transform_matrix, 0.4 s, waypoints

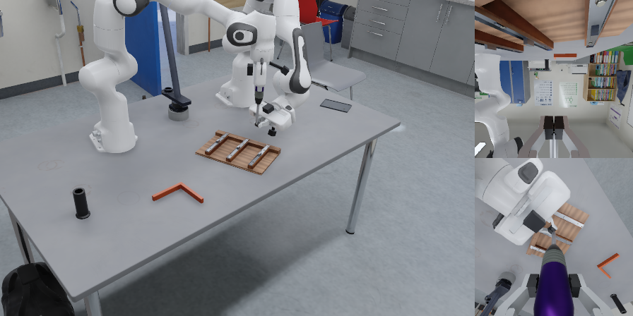R 476 58 314, 1 0 -100, 72 -70 0, 35. L 476 69 139, 0 -96 -27, 100 0 0, 2. Camera 1582 -1088 986, -61 58 -54, 67 74 4
right matrix: 0.698 0.717 0.007 0.476 0.717 -0.698 0.003 0.058 0.007 0.003 -1.000 0.314; gripper: 0.035
left matrix: 0.002 1.000 -0.004 0.476 0.272 -0.005 -0.962 0.069 -0.962 0.000 -0.272 0.139; gripper: 0.002

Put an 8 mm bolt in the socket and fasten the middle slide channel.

right matrix: 0.698 0.716 0.006 0.476 0.716 -0.698 0.003 0.058 0.006 0.002 -1.000 0.315; gripper: 0.000
left matrix: 0.002 1.000 -0.004 0.476 0.271 -0.005 -0.962 0.068 -0.962 0.000 -0.271 0.140; gripper: 0.017
